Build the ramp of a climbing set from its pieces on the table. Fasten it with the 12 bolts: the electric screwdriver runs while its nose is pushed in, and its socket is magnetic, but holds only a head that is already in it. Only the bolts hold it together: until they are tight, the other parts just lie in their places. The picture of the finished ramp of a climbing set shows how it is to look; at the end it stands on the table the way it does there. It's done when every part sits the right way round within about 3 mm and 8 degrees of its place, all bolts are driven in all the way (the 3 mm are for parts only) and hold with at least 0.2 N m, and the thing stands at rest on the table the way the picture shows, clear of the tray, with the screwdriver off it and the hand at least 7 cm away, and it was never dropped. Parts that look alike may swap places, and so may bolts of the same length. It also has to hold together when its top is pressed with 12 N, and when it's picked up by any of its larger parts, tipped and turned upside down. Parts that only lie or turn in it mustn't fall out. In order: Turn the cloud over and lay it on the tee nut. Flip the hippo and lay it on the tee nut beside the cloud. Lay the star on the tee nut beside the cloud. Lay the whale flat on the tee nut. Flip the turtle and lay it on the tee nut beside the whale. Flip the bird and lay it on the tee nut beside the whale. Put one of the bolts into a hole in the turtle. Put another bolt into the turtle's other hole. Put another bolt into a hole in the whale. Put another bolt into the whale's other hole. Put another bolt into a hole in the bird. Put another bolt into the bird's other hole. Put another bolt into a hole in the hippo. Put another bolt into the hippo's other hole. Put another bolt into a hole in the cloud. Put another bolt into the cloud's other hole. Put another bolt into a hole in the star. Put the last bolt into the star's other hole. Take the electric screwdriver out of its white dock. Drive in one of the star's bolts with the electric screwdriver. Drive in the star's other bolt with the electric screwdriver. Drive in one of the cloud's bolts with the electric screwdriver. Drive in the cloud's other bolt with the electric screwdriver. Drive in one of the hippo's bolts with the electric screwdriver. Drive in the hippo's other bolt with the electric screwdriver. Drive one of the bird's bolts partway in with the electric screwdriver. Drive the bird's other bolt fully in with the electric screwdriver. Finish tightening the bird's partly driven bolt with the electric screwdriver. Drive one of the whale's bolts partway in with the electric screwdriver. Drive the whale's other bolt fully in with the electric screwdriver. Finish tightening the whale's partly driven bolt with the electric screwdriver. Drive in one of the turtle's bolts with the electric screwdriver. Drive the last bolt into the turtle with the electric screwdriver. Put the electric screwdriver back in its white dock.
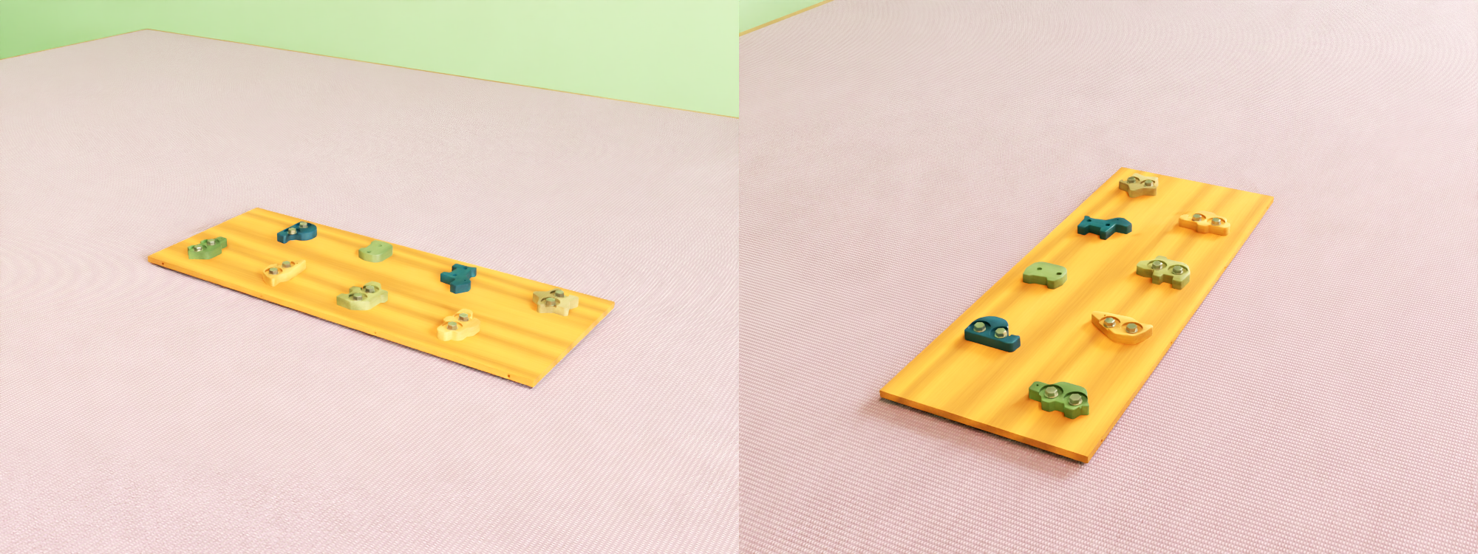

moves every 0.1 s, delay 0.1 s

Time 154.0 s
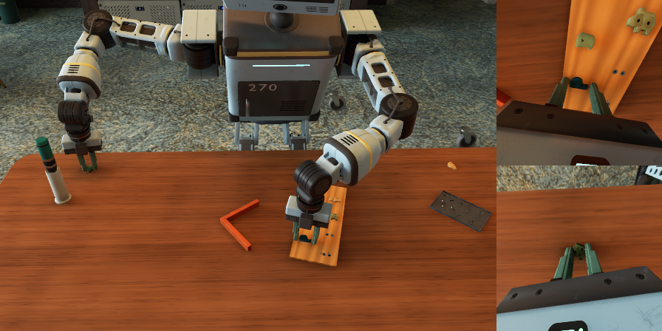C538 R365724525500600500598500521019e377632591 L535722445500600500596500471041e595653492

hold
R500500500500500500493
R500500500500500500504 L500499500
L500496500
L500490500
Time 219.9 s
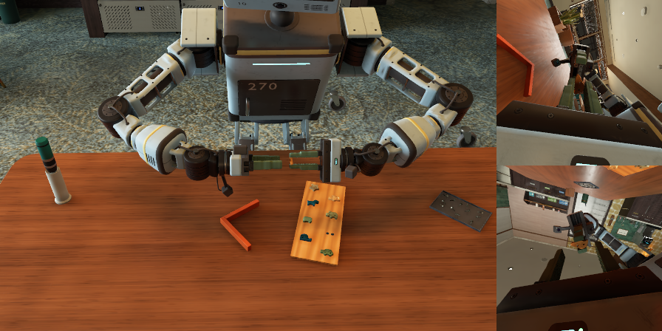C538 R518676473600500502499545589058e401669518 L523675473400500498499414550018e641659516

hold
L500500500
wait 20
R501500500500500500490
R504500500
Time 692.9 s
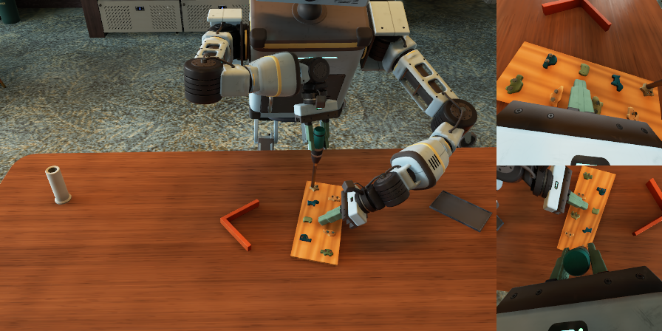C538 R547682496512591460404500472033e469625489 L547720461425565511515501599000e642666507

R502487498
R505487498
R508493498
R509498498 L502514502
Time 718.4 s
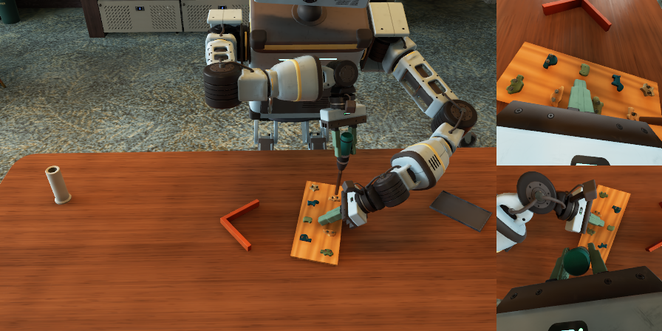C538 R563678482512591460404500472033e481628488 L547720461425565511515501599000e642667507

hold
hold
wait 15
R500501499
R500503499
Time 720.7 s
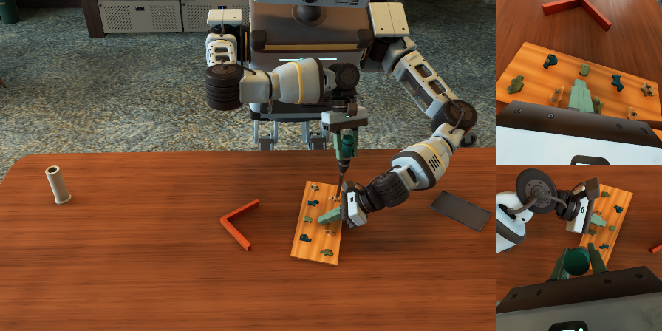C538 R564680482512591460404500472033e482629488 L547720461425565511515501599000e642667507

R499505499
R500505499
R500506498
hold
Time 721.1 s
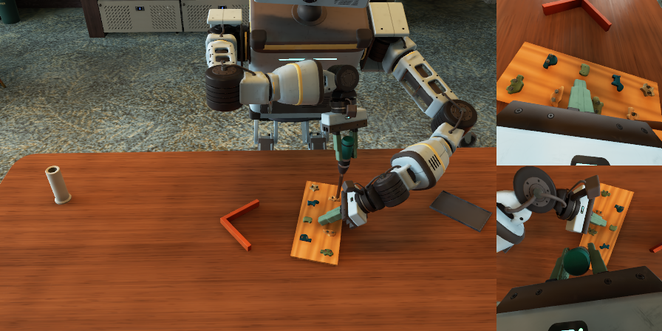C538 R564681482512591460404500472033e482629488 L547720461425565511515501599000e642667507

hold
hold
hold
hold
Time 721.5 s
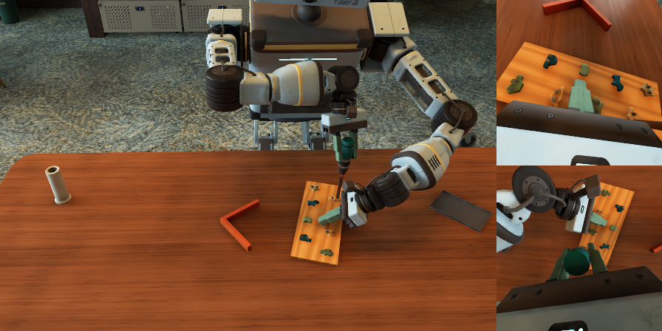C538 R564681482512591460404500472033e482630488 L547720461425565511515501599000e642667507

R500504499
hold
hold
R500504498
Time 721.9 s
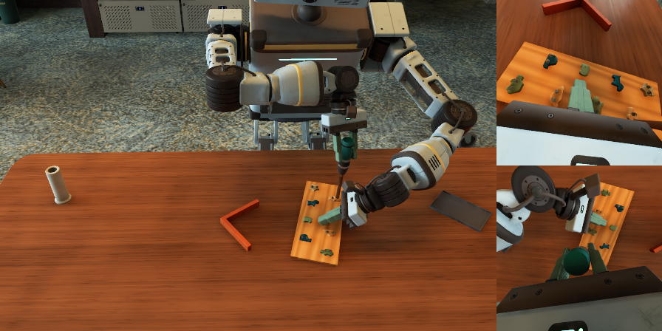C538 R564682482512591460404500472033e482630488 L547720461425565511515501599000e642667507

hold
R500505498
hold
hold
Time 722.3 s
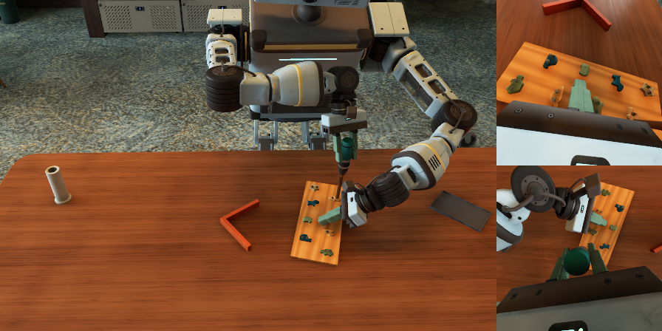C538 R564682482512591460404500472033e482630488 L547720461425565511515501599000e642667507

hold
hold
hold
hold
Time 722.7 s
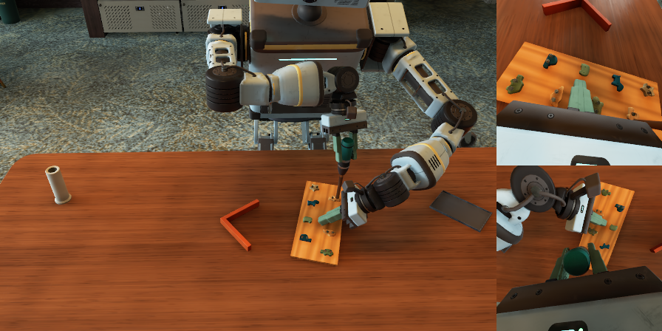C538 R564682482512591460404500472033e482630488 L547720461425565511515501599000e642667507

R500505498
hold
hold
hold
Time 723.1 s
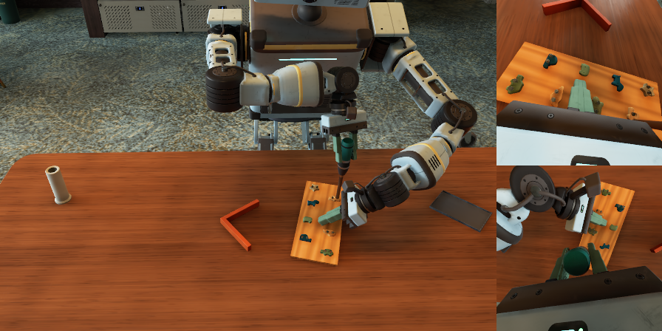C538 R564682482512591460404500472033e482630488 L547720461425565511515501599000e642667507

hold
hold
hold
hold
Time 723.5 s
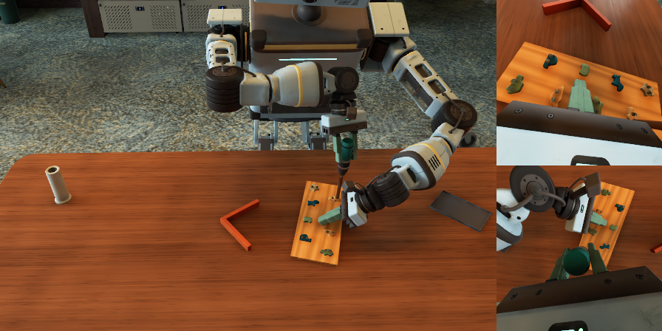C538 R564682482512591460404500472033e482630488 L547720461425565511515501599000e642667507

hold
R500505499
hold
hold
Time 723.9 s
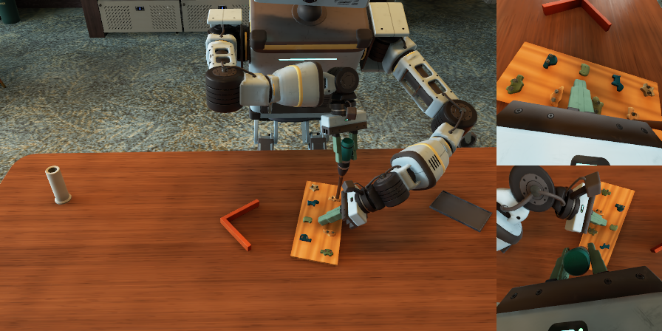C538 R564683482512591460404500472033e482630488 L547720461425565511515501599000e642667507

R500504498
hold
hold
hold
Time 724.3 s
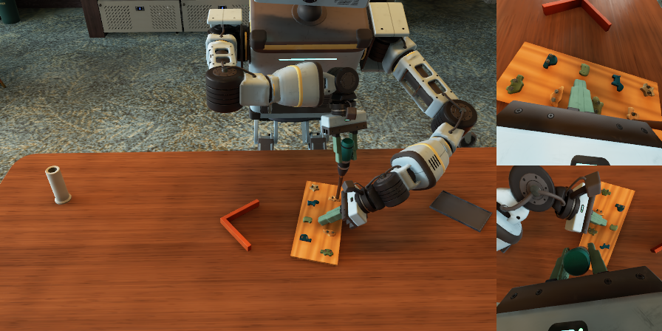C538 R564683482512591460404500472033e482630488 L547720461425565511515501599000e642667507

hold
hold
R500504498
R500505498
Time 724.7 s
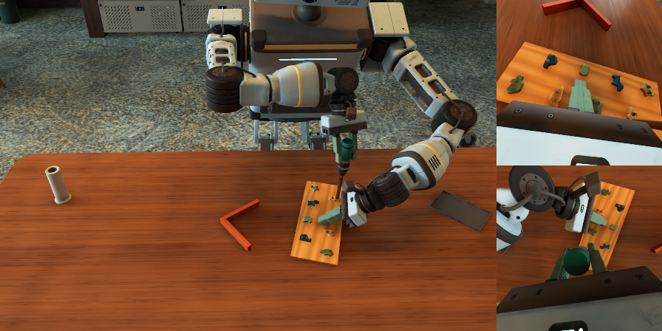C538 R564683482512591460404500472033e482630488 L547720461425565511515501599000e642667507

hold
hold
hold
hold
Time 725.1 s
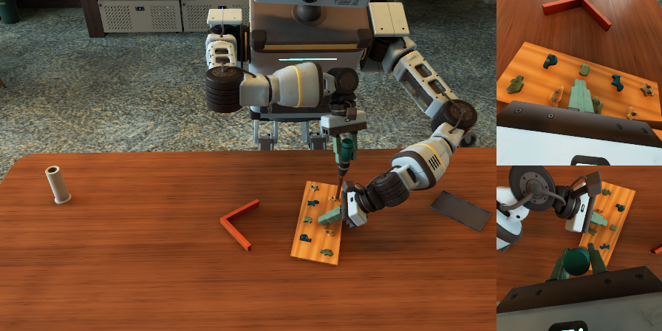C538 R564683482512591460404500471033e482630488 L547720461425565511515501599000e642667507

hold
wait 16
R500503498
R500501498
R500497498
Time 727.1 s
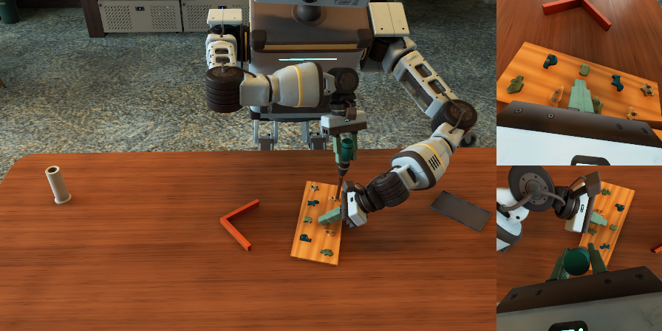C538 R564683482512591460404500472033e482630488 L547720461425565511515501599000e642667507

R499493499
R493488498
R485485498
R474490498 L502513503
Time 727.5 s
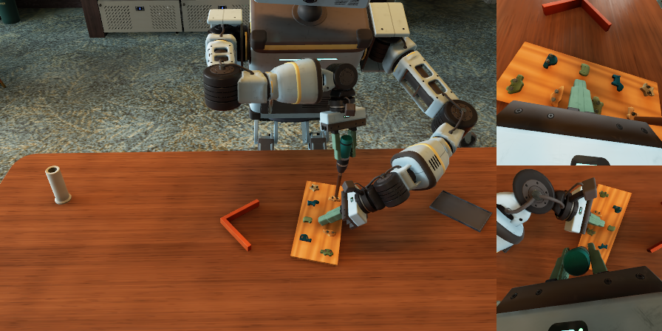C538 R562679482512591460404500472033e481629488 L547720461425565511515501599000e642667507

R465494497
R468498497e467496503 L501511503
R476500498 L501509502
R488501499 L501504502
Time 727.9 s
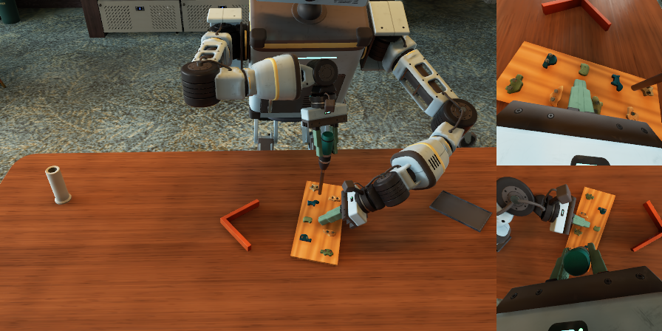C538 R550677481512591460404500472033e468627489 L547720461425565511515501599000e642666507

L502499502
L501494501
L499489500
R500499500 L500492503500498500500
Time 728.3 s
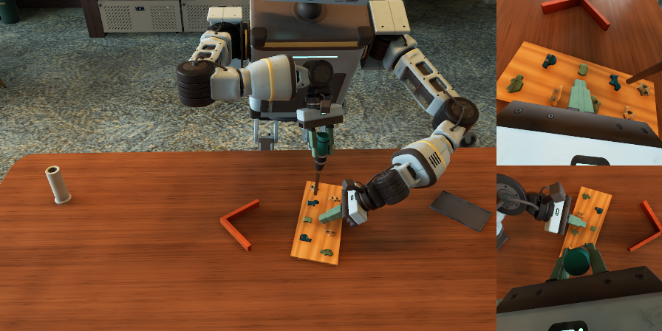C538 R547677481512591460404500472033e464627489 L547719461426567511515500599000e642664507

L502496507500495501500
L505498517499490504500
L508498527499484507500
L509500532500482509500
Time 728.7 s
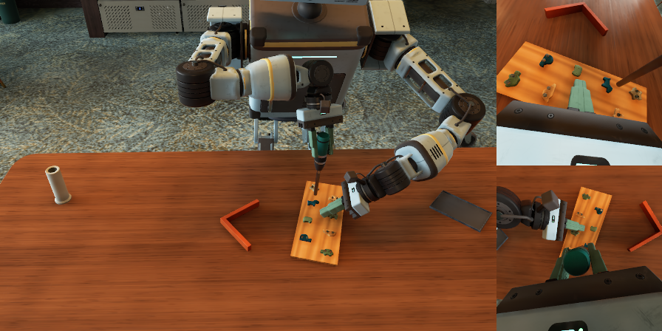C538 R547677481512591460404500472033e464626489 L549717466423564502504501600000e648663510

L508500530500483510500
L506502522500488508500
L503503512500493505500
L501503505
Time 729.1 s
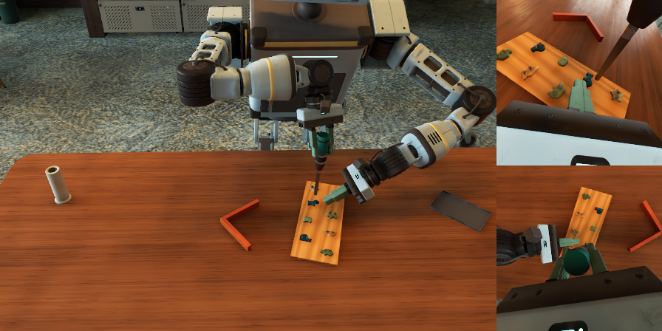C538 R547677481512591460404500472033e464627489 L552717478417554485482500598000e661663521

L500502502500499501500
hold
hold
hold
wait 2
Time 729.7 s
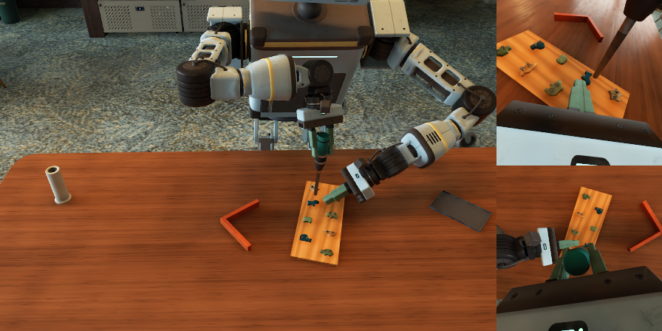C538 R547677481512591460404500472033e464627489 L552717478417553483480500598000e662664523

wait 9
L500503500
L500506500
L500507500
L500507499
